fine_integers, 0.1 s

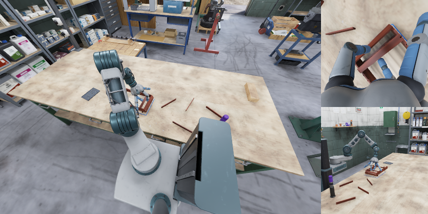R 242 -438 77, -44 4 -90, 90 -6 -44, 36, tips 0 -28 158, 123 0 139, 0 27 157, -124 0 139. Base. Head -75 54. Camera -41 92 778, 15 -57 -81, -97 -26 0
24217,-43846,7695,-20270,-18879,4312,3593,0,-2771,15757,12350,0,13864,0,2723,15744,-12350,0,13864,0,0,0,-13097,9417

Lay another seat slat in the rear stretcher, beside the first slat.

24454,-43913,8101,-20265,-18888,4310,3622,0,-2781,15755,12311,0,13845,0,2795,15753,-12311,0,13844,-27,0,5,-13092,9416
